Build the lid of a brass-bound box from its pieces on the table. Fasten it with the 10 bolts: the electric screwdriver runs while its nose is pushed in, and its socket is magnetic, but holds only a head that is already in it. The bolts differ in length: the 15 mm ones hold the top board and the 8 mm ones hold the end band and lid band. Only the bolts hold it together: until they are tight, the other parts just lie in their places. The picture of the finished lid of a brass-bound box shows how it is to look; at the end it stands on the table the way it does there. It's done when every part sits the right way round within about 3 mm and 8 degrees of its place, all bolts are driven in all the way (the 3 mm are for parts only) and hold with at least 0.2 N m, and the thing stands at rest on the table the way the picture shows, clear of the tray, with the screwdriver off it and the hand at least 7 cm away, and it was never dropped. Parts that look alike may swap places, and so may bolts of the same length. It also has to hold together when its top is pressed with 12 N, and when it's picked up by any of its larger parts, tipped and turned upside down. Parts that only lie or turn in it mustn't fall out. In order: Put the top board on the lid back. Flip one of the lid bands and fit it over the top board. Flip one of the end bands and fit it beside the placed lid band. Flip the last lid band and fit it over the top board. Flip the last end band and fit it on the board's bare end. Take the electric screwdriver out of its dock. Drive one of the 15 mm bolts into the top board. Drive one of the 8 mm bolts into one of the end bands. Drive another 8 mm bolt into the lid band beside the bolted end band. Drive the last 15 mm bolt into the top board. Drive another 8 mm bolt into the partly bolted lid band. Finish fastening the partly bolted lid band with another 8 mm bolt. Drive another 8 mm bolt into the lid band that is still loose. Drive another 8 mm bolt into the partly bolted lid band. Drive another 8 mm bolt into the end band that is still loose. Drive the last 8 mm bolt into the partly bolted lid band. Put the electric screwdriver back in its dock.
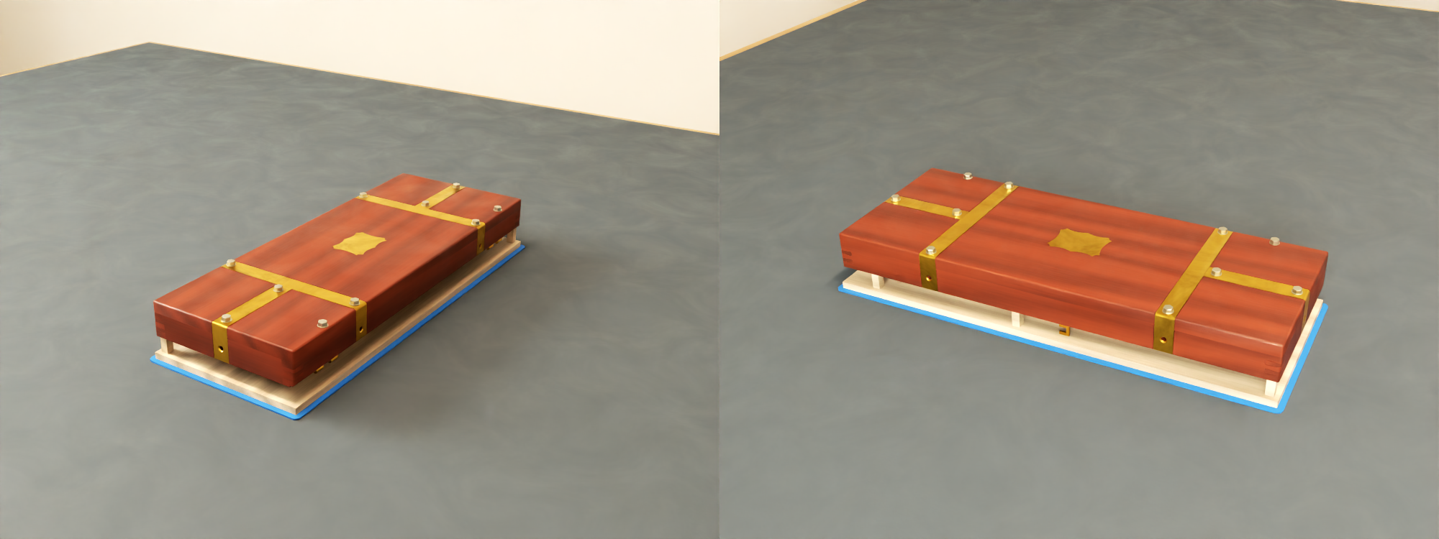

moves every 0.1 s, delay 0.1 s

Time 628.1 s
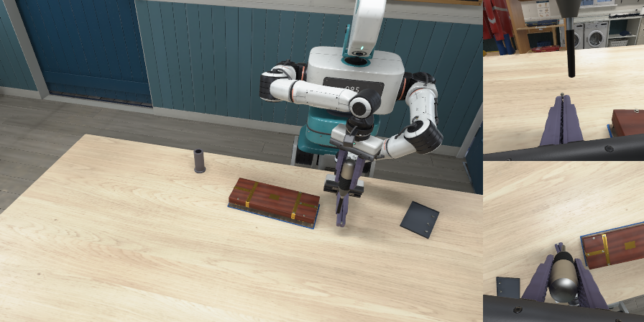C538 R578675444500600499424501566037e525623496 L581721444477528407403496523001e634650469

L495502503
hold
hold
hold
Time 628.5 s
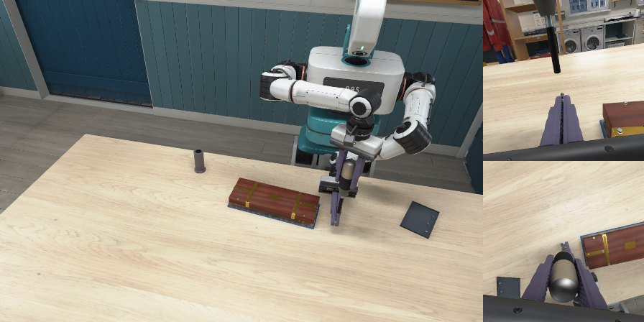C538 R578675444500600499424501566037e525623496 L578722446476524406403501525001e630652470

hold
Le495496502
hold
hold
hold
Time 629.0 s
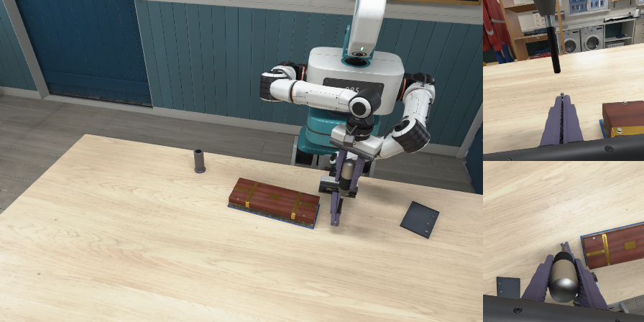C538 R578675444500600499424501566037e525623496 L578722446476524406403501525001e629651471

hold
hold
hold
L500499500499500500500
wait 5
